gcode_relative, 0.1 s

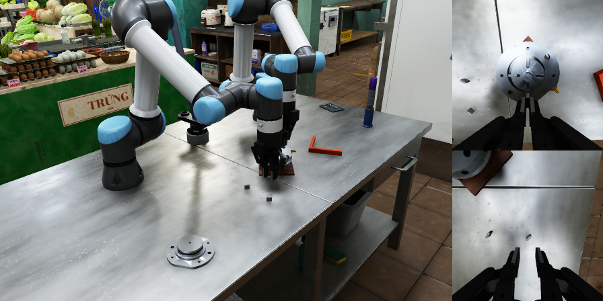R 549 -166 109, -1 3 -100, 100 0 -1, 26. L 459 23 131, 0 0 -100, 5 100 0, 4. Camera 1184 -958 673, -65 62 -43, 70 71 -4

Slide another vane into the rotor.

T1 G91 G1 X0.3 Y-0.5 Z-6.5
T2 G91 G1 X0.1 Y0.3 Z-0.7 A0.0 B0.0 C0.0 S0.4
